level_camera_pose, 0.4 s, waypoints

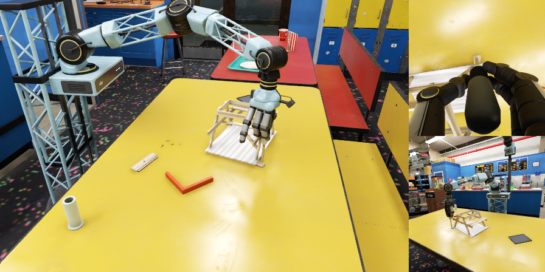R 217 575 1048, -2 100 -1, -63 -2 -77, 24, tips 0 -22 175, 30 19 177, 0 25 178, -30 95 176. Base. Camera 729, 0 49 87, 100 1 0
R554644512498600499437498423024t500500500i500500500m500500500r500500500 B500500500

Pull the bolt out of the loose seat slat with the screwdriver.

R553643511500600498495498400009t500523490i500481492m500480493
